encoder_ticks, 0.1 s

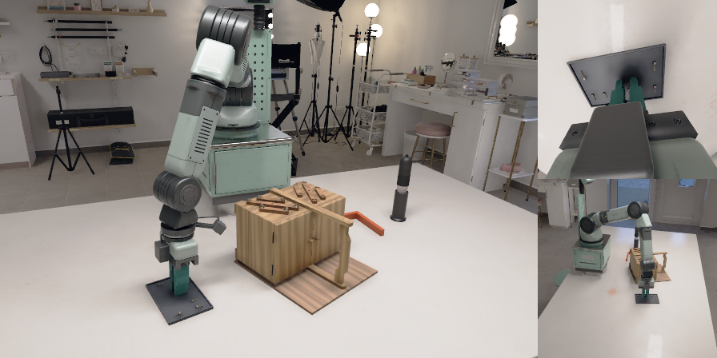R joints 17 61 -17 103 41 20 14, 407 -276 18, 1 -5 -100, -98 -21 0, 12. Camera 1160 -374 549, -87 35 -35, 37 93 2
2244,2738,1852,3219,2512,2279,2206,12

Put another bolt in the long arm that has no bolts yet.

2245,2742,1855,3217,2513,2276,2205,12
